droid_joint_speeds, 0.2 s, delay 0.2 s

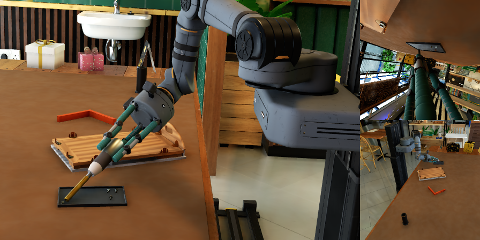R joints -48 112 71 93 32 84 -71, 485 -9 80, 52 73 -45, -62 -4 -78, 37. Torso joints 752. Base. Camera 337 1227 528, -1 -96 -28, -100 -1 6

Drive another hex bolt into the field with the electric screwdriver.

[0.00, 0.00, 0.01, 0.00, 0.00, 0.00, 0.00, 0.85, 0.000, 0.000, 0.000, 0.00]
